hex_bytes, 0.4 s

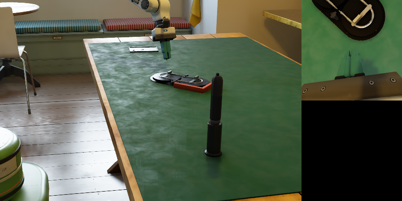R 73 507 1978, 15 91 -39, -94 1 -34, 5. Base. Camera 578, 0 34 94, 100 0 0

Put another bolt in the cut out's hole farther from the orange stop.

91778E8605F66AFD7EF3A800800800
